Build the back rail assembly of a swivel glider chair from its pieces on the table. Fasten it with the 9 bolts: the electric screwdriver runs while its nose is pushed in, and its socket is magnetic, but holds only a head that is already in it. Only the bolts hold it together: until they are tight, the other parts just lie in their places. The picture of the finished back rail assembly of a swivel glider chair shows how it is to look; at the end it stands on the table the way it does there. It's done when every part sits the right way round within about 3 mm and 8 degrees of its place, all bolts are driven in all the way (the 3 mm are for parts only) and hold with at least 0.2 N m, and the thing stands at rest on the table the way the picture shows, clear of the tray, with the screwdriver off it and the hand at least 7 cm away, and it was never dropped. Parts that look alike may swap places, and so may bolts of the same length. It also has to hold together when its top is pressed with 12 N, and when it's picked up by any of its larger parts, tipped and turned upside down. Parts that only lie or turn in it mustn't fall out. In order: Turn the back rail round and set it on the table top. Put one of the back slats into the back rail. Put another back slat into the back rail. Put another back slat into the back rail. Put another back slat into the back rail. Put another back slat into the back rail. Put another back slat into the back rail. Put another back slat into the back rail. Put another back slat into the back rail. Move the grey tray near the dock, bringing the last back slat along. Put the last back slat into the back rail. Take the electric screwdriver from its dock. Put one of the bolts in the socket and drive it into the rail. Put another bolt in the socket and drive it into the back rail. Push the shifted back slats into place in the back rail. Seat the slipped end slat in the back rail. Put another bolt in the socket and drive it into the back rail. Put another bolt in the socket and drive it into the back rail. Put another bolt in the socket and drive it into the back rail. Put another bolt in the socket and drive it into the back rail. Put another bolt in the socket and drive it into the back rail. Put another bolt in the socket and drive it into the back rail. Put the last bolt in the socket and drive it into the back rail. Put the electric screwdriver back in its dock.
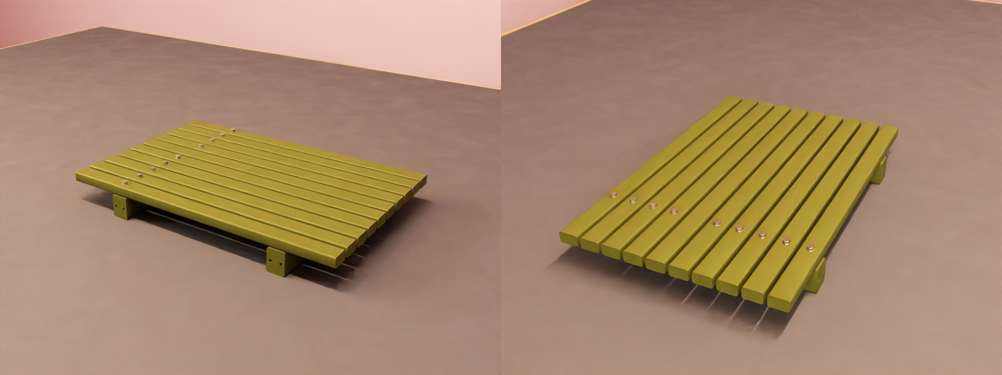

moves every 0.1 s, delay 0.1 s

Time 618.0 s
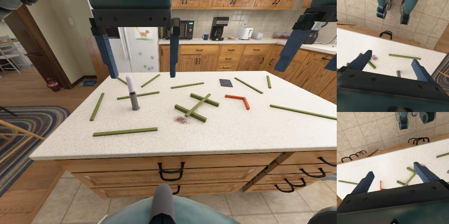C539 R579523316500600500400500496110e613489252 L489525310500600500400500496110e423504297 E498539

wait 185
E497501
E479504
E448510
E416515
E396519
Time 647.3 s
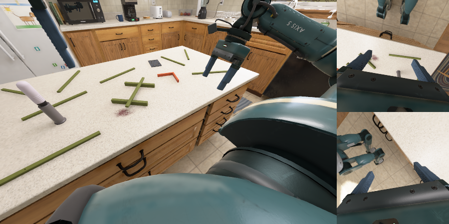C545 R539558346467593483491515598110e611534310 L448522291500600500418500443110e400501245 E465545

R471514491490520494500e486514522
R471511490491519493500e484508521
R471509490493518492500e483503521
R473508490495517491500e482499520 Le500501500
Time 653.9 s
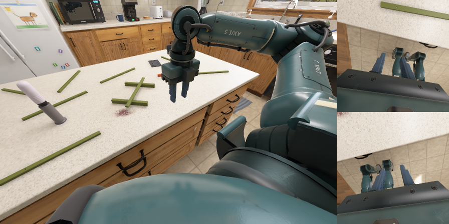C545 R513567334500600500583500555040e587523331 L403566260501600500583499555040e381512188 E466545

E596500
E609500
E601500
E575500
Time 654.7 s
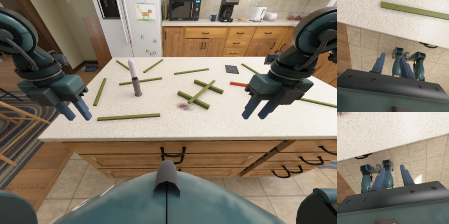C545 R567567311500600501600500500040e628523267 L435566310500600500600500500040e377512262 E500545

hold
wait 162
L500502502500501500500
L500508508500508500500
L500514513500514500500
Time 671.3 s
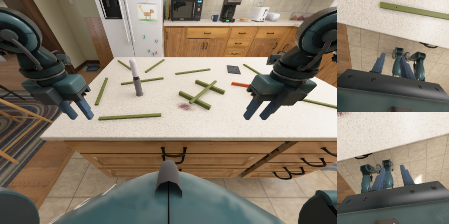C545 R568567310500600501600500499040e628523266 L436567311501600500600499498040e377512263 E500545

L501516515500516500500e502507513
L502515513501514500500
L501509507501508500500e500507507
hold
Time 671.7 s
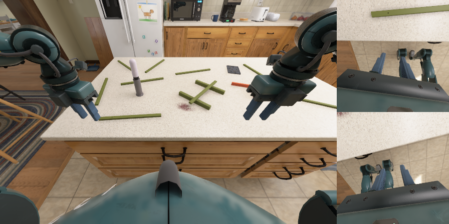C545 R568567310500600501600500499040e628523266 L436574317500600500597500477040e378514268 E500545

L500500500
hold
hold
B500499498
B501494492
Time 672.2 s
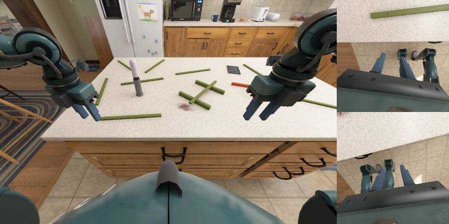C545 R568567310500600501600500499040e628523266 L436574317500600500597500476040e378515268 E500545

B502486483
B502478474
B502472466
B503469461
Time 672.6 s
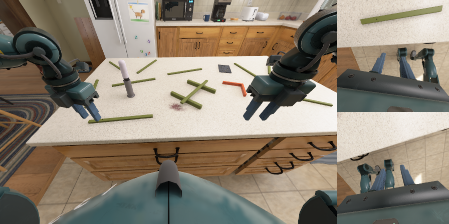C545 R568567310500600501600500499040e627523268 L436574317501600500597500476040e376515266 E500545

B503467459
B503468460
B503470463
B502474468
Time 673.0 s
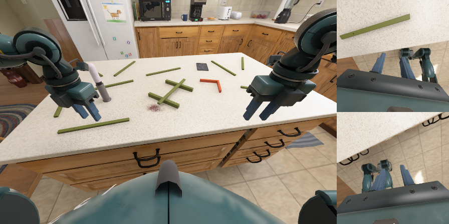C545 R568567310500600501600500499040e628523266 L436574317500600500597500476040e378515268 E500545

B502480475
B501487483
R499499500500500500500 B501494492
B502495493
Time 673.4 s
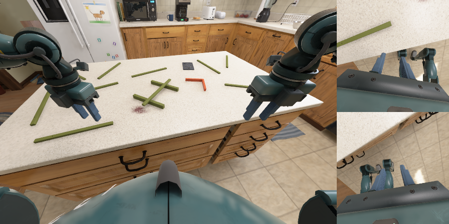C545 R568567310499600501600501499040e628523266 L436574317500600500597500476040e378515268 E500545

B505490486
R501501501 B509481475
B512474465
B514469459
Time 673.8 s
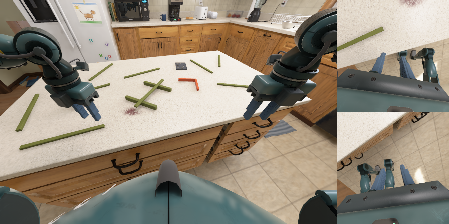C545 R568567310500600501600500499040e629523266 L436574317501600500597500476040e378515268 E500545

B515467456
B515467457
B513471461
B510476468
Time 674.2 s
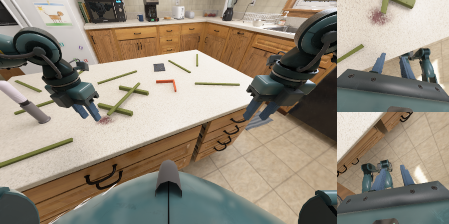C545 R568567310499600501600501499040e628523266 L436574317500600500597500476040e378515268 E500545

B508483477
B505490487
hold
hold
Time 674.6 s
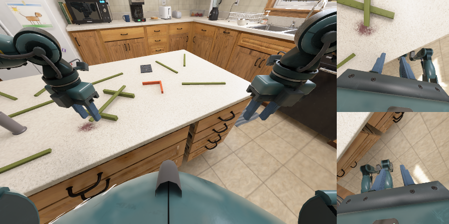C545 R568567310499600501600501499040e628523266 L436574317500600500597500476040e378515268 E500545

hold
hold
hold
hold
hold
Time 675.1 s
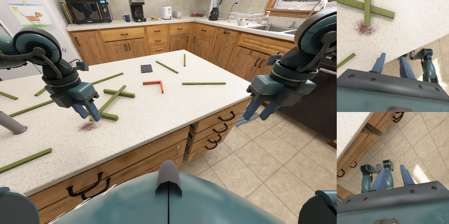C545 R568567310500600501600500499040e628523266 L436574317500600500597500476040e378515268 E500545

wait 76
L498503508
L496506518
L493510530
L491513540
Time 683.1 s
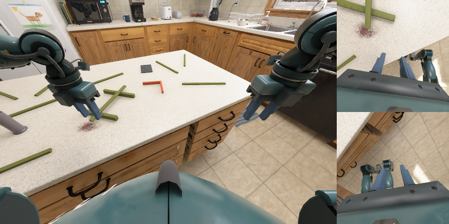C545 R568567310500600501600500499040e629523266 L435576322500600500597500476040e380516272 E500545

L490515545
L490515546e517500525
L489515547
L489515547
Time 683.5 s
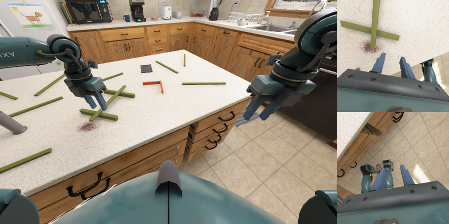C545 R568567310500600501600500499040e629523266 L431582341500600500597499476040e387516283 E500545

L489516547
L489516547
L489515545
L489514543501501500500
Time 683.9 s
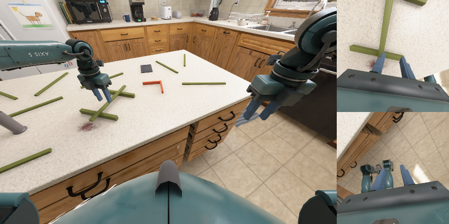C545 R568567310500600501600500499040e629523266 L426588359501600500597499476040e394520292 E500545

L490512535
L492509526
L496505515
L499502506
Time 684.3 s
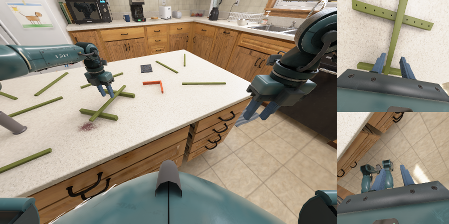C545 R568567310500600501600500499040e629523266 L422593374501600500597499475040e405527302 E500545

hold
hold
hold
hold
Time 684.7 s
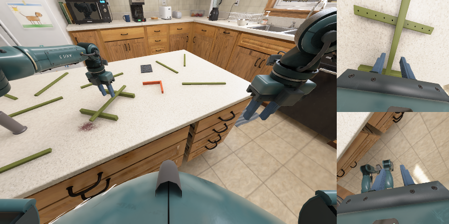C545 R568567310500600501600500499040e629523266 L422594375500600500597500475040e405527302 E500545

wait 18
L500502500500500500497
L499508499500500500507
L498513498499500501507
L498516498
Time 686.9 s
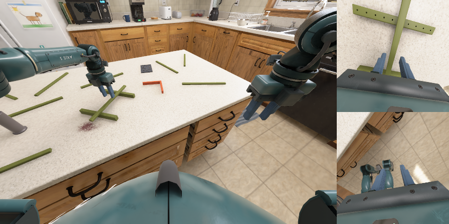C545 R568567310500600501600500499040e628523266 L422596375500600500597500475037e405528302 E500545

L500516498500500500497
L500513499
L500510499
hold
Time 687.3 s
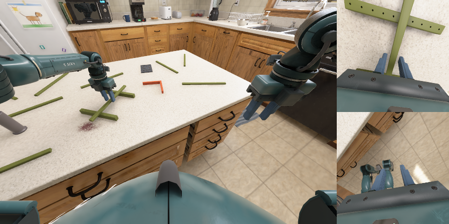C545 R568567310500600501600500499040e629523266 L421602374500600500597500476032e405531302 E500545

hold
L500500500500500500468
L500500500
hold
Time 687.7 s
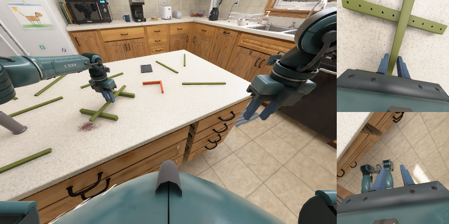C545 R568567310500600501600500499040e629523266 L421603374500600500597500476018e404531302 E500545

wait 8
L500499500
L500492500
L500481501e501488499
L501475499501505500500
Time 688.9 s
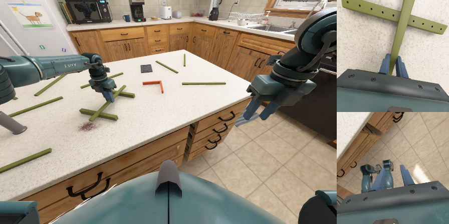C545 R568567310500600501600500499040e629523266 L421602374500600499597500475017e405531302 E500545

L501479496501512500500
L502488494500519500500
L503494493500524500500
L503498492500526500500
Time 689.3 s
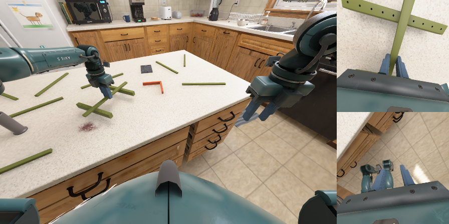C545 R568568310500600501600500499040e629524266 L422595372500600500592500460017e403527301 E500545

L502499491500526500500
L502500492500526500500
L502500492501526500500
L502500492500526499500
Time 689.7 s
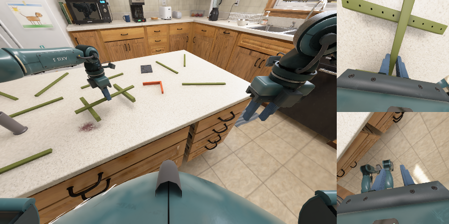C545 R568568310500600501600500499040e629523266 L423594368500600500565500424017e399527298 E500545

L501499492500526499500
L502499492500526500500
L502498492500526500500e496497495
L502498493500526500500
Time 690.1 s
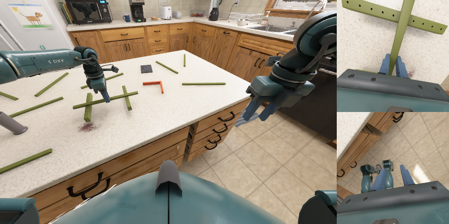C545 R568568310500600501600500499040e629524266 L424594365500600500531500405017e396526296 E500545

L502499494500526500500
L502499494500526500500
L501500493500526499500
L501499493500526499500
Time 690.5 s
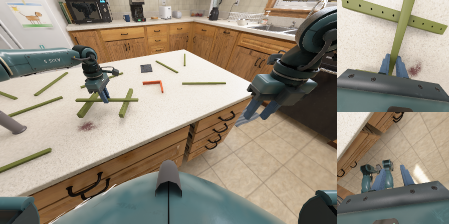C545 R568566310500600501600500499040e629523266 L425593362500600500496500400017e395525294 E500545

L501499494500526500500
L502499495500526500500
L502499495500526499500e497498498
L502499495500526499500
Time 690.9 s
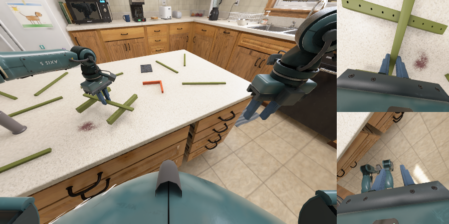C545 R568567310500600501600500499040e629523266 L425593359500600500453500412017e392526292 E500545

L502499496500526500500
L502500495500526500500
L503499495500526500500
L502504496500521500500
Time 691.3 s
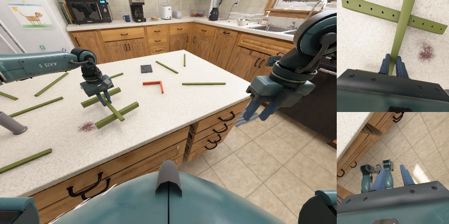C545 R568567310500600501600500499040e629523266 L426594357500600501423501436017e391527291 E500545

L502512497500515500500
L501517498500508499500
L501517499499503499500
L500513500
